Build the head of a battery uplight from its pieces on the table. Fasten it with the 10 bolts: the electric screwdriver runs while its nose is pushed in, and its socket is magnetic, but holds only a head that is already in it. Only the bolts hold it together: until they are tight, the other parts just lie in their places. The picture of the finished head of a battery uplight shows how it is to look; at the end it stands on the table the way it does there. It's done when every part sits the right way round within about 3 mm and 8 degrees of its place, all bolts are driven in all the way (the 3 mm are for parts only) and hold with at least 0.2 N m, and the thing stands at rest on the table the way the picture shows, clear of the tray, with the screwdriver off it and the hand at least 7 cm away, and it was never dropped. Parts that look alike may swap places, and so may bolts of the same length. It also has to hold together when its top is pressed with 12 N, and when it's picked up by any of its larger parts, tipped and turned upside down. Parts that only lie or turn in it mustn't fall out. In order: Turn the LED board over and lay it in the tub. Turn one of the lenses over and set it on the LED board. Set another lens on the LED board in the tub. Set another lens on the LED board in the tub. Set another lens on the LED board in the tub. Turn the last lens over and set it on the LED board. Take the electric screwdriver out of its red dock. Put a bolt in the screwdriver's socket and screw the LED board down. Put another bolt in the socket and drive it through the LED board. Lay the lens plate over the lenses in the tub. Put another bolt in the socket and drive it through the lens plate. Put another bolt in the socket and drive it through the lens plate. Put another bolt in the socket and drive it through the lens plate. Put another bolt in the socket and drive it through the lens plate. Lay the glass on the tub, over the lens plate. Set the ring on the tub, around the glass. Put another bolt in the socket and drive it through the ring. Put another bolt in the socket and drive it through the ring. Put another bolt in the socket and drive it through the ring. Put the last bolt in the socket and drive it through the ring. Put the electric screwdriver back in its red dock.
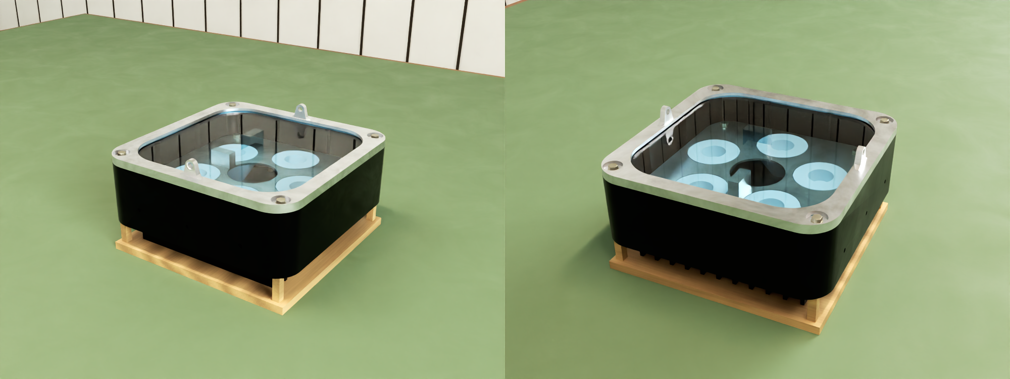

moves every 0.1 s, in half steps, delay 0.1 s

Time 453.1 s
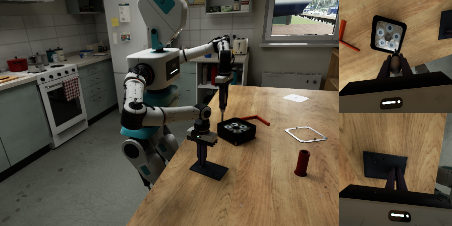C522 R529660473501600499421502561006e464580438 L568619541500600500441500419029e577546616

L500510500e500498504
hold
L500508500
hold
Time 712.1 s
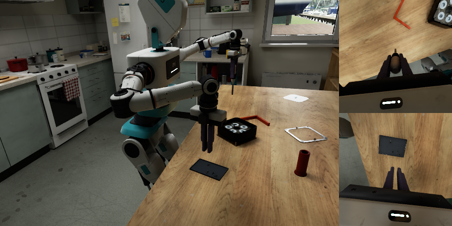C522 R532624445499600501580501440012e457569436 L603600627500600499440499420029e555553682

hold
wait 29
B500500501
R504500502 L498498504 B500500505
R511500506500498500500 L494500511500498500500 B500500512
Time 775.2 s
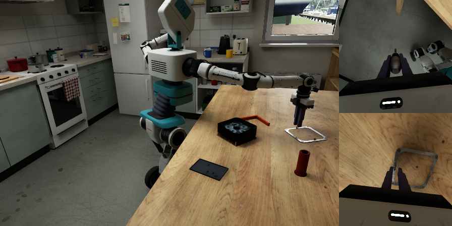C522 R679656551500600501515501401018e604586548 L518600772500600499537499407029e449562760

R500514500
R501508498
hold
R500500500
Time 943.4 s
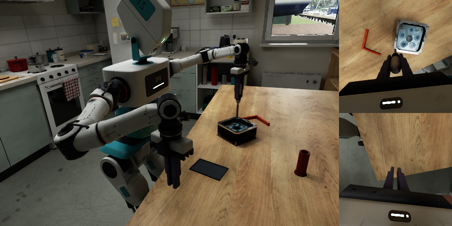C522 R497623396500600500573500431012e425582397 L594613560500600500431500428029e555563623

L499508502
hold
L501508503
hold
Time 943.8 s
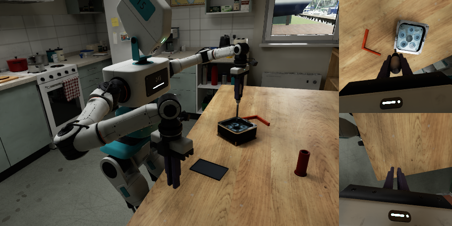C522 R497623397500600500573500431012e425582397 L594613560500600499431500428029e554563623

hold
L500508500
hold
hold
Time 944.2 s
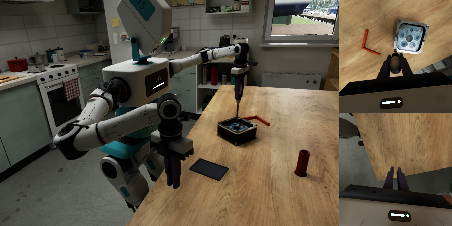C522 R497623397500600500573500431012e425582397 L594613560500600499431500428029e555563623

hold
hold
hold
hold
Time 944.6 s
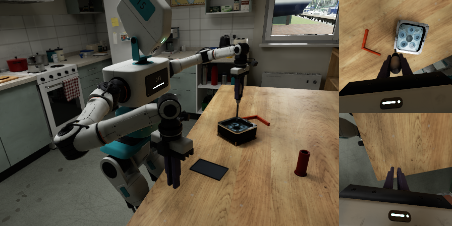C522 R497623397500600500573500431012e425582397 L594613560500600499431500428029e555563623

hold
hold
hold
L499510502
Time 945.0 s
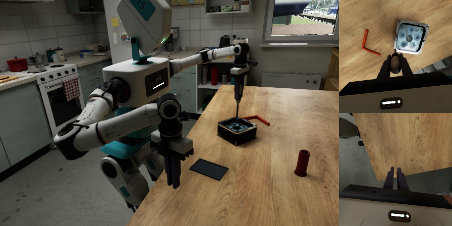C522 R497623397500600500573500431012e425582397 L594613560500600499431500428029e555563623

L499512502
hold
hold
hold
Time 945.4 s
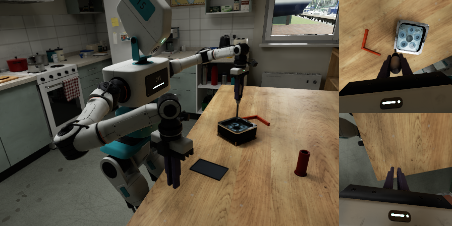C522 R497623397500600500573500431012e425582397 L594614560500600499431500428029e554563624

hold
hold
hold
hold
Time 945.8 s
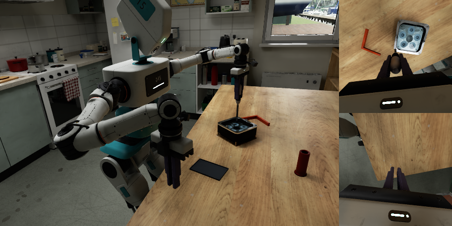C522 R497623396500600500573500431012e425582397 L594614560500600499432500427029e554563624

hold
hold
hold
hold
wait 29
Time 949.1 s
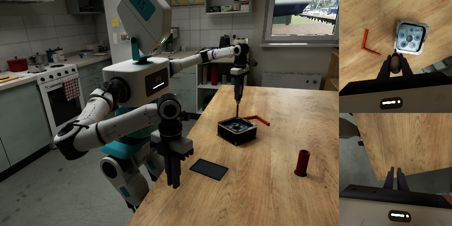C522 R497623397500600500573500431012e425582397 L594614560500600499431500428029e554563624

L500506500
L500502500
L500496500
L500488500
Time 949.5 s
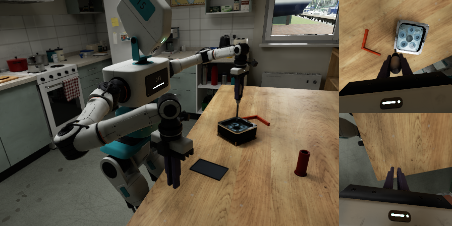C522 R497623397500600500573500431012e425582397 L594613560500600499431500428029e555563623

L500478500
L500468500e500482496
L500468500
L500474500
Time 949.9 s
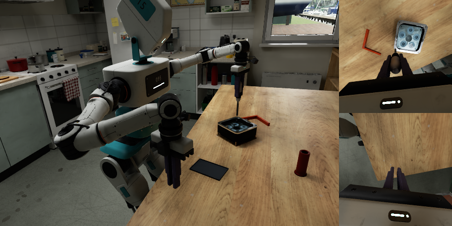C522 R497623397500600500573500431012e425582397 L594609560500600499431500428029e555560623

L500478500
L500486500
L500494500
hold
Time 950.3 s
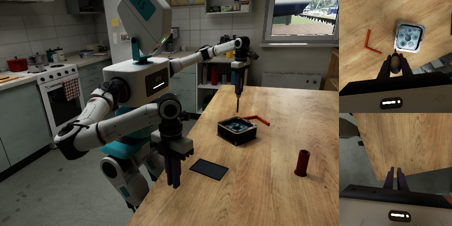C522 R497623397500600500573501431012e425582397 L594605560500600499431499428029e555559622

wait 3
B500500497
R493500496500502500500 L502498492 B500500490
R479500493500504500500 L503498477500504500500 B500500480
R467500489500506500500 L504498463500508500500 B500500470
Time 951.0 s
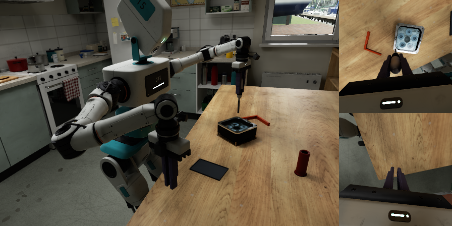C522 R491623395499600500569500428012e419581398 L595605554500600499428499431029e559559617

R461502488500508500500 L504498459500508500500 B500500461
R459500492500508500500 L504498459501508498500 B500500452
R460500494502508501500 L501498460501508498500 B500500444
R463500496503508499500 L498498462500508500500 B500500438
